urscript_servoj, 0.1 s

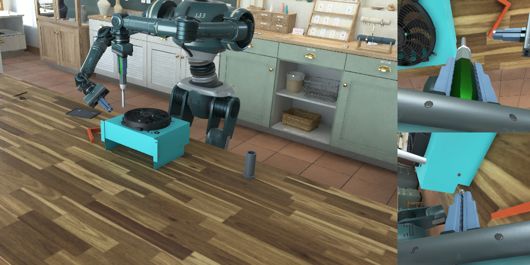R joints 40 63 -76 83 -33 56 -62, 392 -233 113, 1 89 -46, 62 -37 -69, 2. L joints 94 -8 -90 76 -86 91 64, 403 -130 313, -1 0 -100, -34 -94 0, 27. Torso joints 480. Base. Camera 1639 1158 770, -75 -53 -38, -59 80 5
servoj([0.7049, 1.1062, -1.3352, 1.4566, -0.5731, 0.9856, -1.0778]) # right
rq_move(251) # right
servoj([1.6412, -0.1451, -1.5685, 1.3237, -1.5009, 1.5818, 1.1163]) # left
rq_move(192) # left
set_torso([0.480])
set_base([0.000, 0.000, 0.0000])

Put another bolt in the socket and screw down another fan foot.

servoj([0.6432, 1.0451, -1.2656, 1.4405, -0.5122, 1.0057, -1.4564]) # right
rq_move(255) # right
servoj([1.6429, -0.1426, -1.5654, 1.3270, -1.4993, 1.5819, 1.1175]) # left
rq_move(255) # left
set_base([0.000, 0.000, 0.0001])
